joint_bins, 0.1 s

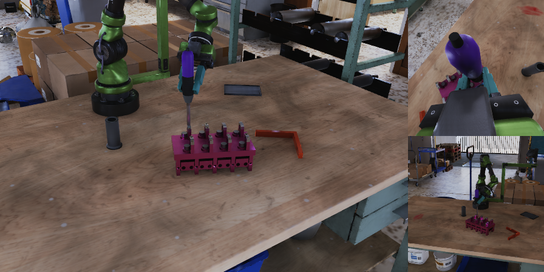R joints -30 12 -2 111 -73 70 88, 423 53 217, 46 -55 -70, -77 -64 0, 31. Camera 1270 -463 631, -72 49 -49, 55 84 2

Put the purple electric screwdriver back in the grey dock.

128 128 128 128 128 128 128 0
